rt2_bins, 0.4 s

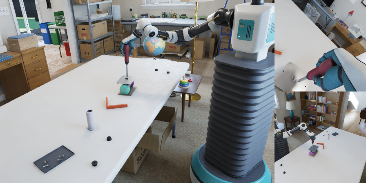R 479 -585 268, 8 -4 -100, 70 -71 8, 23, tips 17 30 124, 23 68 125, 7 68 124, -10 43 56, -22 42 51. Base. Camera 1282 652 682, -52 -74 -43, -81 59 -4

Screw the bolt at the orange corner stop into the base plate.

0 128 129 126 128 128 128 234 128 128 128 128 128 128 128 128 128 128 128 128 128 128 128 128 128 128
